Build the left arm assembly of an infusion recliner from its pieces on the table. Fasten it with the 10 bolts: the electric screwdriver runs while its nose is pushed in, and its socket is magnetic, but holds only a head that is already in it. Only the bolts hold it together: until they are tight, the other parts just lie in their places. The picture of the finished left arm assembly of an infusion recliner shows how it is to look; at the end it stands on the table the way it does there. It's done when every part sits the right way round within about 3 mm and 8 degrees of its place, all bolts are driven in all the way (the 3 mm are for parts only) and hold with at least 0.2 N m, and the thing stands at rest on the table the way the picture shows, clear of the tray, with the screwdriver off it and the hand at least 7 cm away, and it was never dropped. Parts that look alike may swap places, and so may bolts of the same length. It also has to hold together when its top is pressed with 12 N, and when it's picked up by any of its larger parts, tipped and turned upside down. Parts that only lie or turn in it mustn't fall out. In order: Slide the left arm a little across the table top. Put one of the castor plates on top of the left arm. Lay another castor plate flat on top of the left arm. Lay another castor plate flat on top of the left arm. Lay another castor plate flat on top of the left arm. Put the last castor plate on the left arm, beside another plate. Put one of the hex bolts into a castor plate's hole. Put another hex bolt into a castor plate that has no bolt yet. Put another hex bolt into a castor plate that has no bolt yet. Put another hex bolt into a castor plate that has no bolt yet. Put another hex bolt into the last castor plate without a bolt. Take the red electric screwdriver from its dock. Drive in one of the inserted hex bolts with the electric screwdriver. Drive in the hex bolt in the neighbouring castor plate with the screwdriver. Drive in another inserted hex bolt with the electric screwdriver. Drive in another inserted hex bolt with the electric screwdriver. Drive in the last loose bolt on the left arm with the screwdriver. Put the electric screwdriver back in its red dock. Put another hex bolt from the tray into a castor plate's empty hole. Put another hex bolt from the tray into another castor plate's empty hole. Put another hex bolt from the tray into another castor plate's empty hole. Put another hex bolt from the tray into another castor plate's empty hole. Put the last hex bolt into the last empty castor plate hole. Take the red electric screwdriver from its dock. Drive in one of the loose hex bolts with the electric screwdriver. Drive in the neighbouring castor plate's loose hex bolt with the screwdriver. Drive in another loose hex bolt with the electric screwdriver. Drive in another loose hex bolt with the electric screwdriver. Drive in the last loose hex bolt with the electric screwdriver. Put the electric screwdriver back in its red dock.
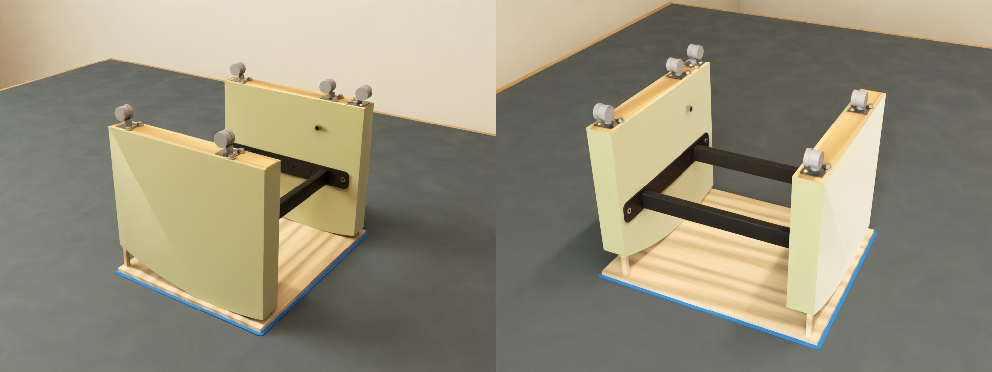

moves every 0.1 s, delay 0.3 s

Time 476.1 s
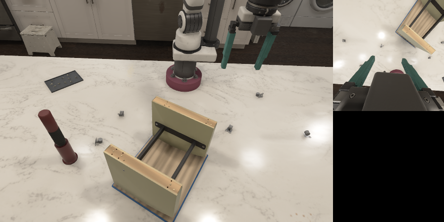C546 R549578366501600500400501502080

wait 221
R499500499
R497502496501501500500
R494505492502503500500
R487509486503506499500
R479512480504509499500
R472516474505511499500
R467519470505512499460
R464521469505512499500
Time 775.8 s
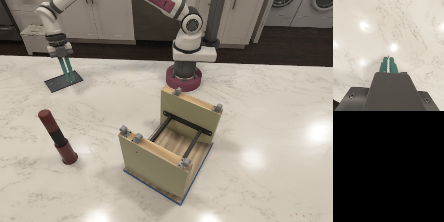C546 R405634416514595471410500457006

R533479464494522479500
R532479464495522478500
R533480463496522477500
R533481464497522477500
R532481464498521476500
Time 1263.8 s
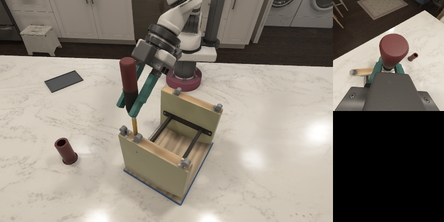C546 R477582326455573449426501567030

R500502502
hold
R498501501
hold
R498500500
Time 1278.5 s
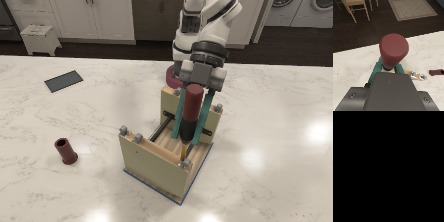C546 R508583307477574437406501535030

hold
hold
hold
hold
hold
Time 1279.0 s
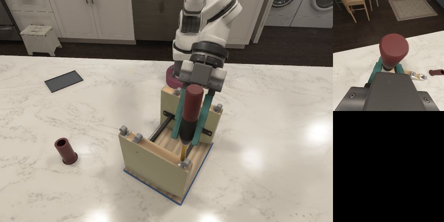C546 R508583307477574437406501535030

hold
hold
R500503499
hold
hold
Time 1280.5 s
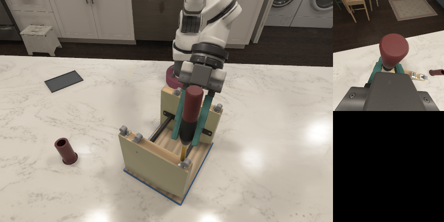C546 R508583307477574437406501535030

hold
hold
hold
hold
hold
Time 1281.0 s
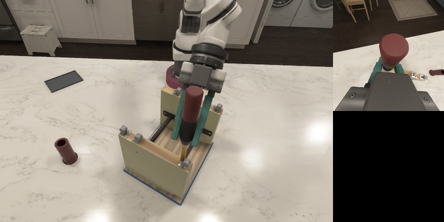C546 R508584307477574437406501535030

hold
hold
hold
hold
hold
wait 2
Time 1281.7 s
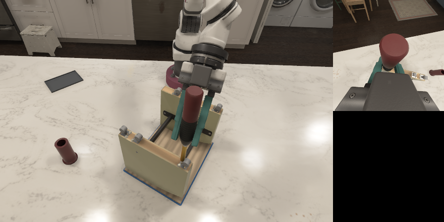C546 R508584307477574437406501535030

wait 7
R500502500
R500495500
R500485501
R502475501
R505470504
R513474515500503500500
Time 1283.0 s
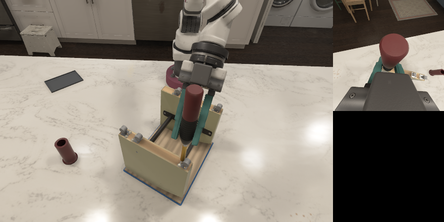C546 R508582307477574437406501535030

R522481528500505500500
R524489534500506500500
R523495536501506500500
R523499538501506500500
R522501538501507500500
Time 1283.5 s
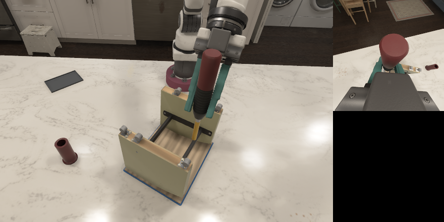C546 R515570316474573437408501540030

R522501538501507499500
R522500539501507499500
R520500541501507500500
R517502541502507500500
R513509534502506499500
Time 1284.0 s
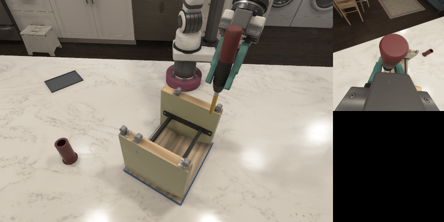C546 R527569336467573441414501550030

R509515526501505499500
R504516515
R501512506
R500507502
hold
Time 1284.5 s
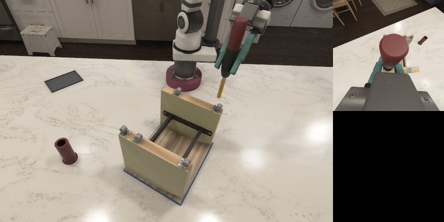C546 R534573353461574445419501559030

hold
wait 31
R500501500
R500504500
R499507500
R499510501
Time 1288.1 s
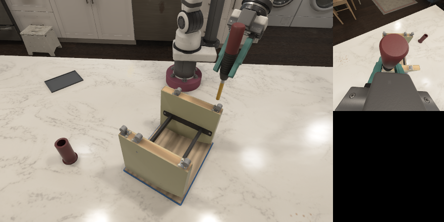C546 R534576354461574446420501559030

R499509501
R499507500
R500504500
R500503500
hold
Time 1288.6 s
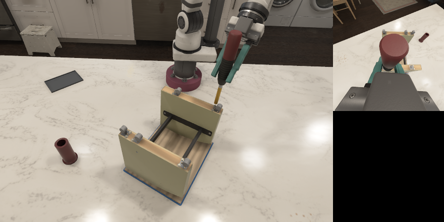C546 R534580354461574446420501559030

R500501500
R500501500
R500502500
hold
hold
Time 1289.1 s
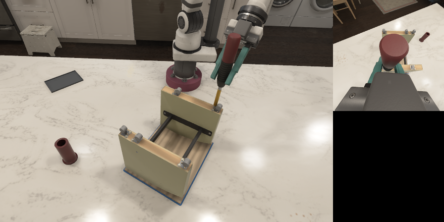C546 R534582354461574446419501559030

hold
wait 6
R500501499
R502501498
hold
R501501501500500500500
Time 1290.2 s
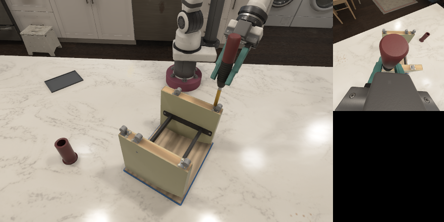C546 R534582354461574446419501559030

R501500502
R500500502
R500500502
R499500502
hold
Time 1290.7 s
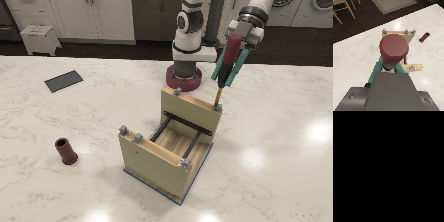C546 R534582353460574445420500559030

R498500500
hold
hold
R499500500
R499500499
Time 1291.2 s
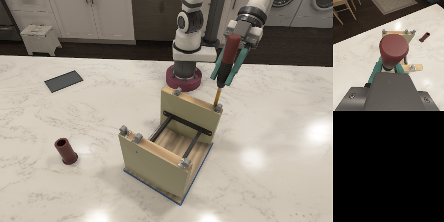C546 R534582354461574445419502559030

R500500499
R501500499
R501500500
R500500501
hold
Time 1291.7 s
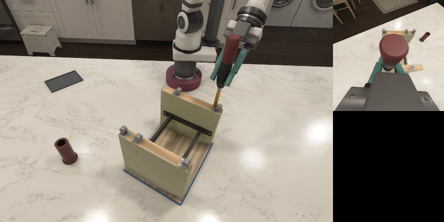C546 R534582353461574446420501559030

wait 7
R500501500
hold
R500502500
R500503500
R500503500
R500504500
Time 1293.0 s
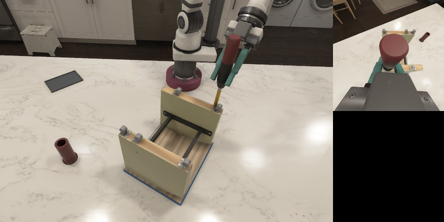C546 R534582353461574445420501559030

hold
R500503500
R500504500
hold
hold
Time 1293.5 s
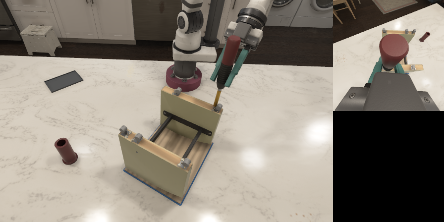C546 R534583353461574445420501559030

R499503500
R499504500
hold
hold
R500504501
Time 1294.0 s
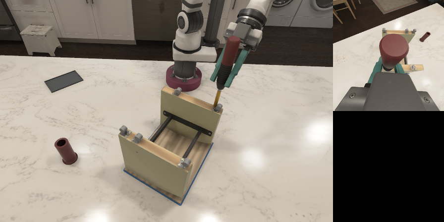C546 R534583353461574445419501559030

hold
R499504500
hold
R499504499
hold
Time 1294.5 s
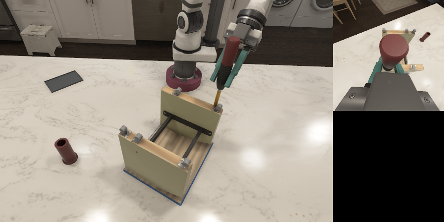C546 R534584354461574445419501559030

hold
R500503500
hold
hold
hold
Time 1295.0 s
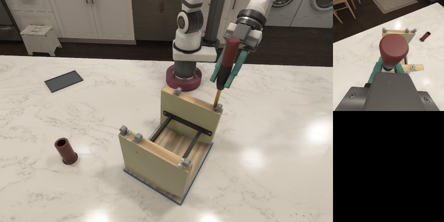C546 R534584353461574446419501559030

hold
hold
hold
hold
R500503501
